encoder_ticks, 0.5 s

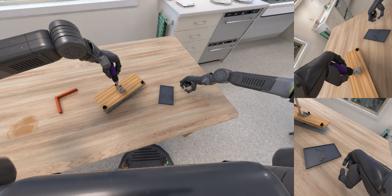R joints 97 66 -119 98 115 -25 -12, 482 -270 35, -13 28 -95, 87 49 2, 2, tips 17 35 106, 18 59 107, 6 43 74, -10 40 66, -22 39 60. L joints 102 50 -89 118 74 -67 34, 473 135 209, 3 11 -99, -80 59 4, 23, tips 15 -27 124, 23 -65 125, 6 -64 125, -10 -43 56, -22 -42 51. Torso joints 241. Base. Head -3 53. Camera 109 -5 555, 53 -4 -85, -6 -100 0
3150,2798,694,3164,3358,1760,1909,2,17,35,106,18,59,107,6,43,74,-10,40,66,-22,39,60,3213,2617,1037,3386,2890,1287,2429,23,15,-27,124,23,-65,125,6,-64,125,-10,-43,56,-22,-42,51,241,0,0,2048,2010,2649

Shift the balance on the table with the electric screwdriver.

3150,2797,694,3163,3358,1759,1909,1,18,35,106,18,59,107,6,43,74,-10,40,66,-21,39,60,3208,2608,1041,3355,2934,1283,2405,30,15,-24,124,23,-68,125,6,-67,125,-10,-43,56,-21,-42,51,241,0,0,2048,2009,2649
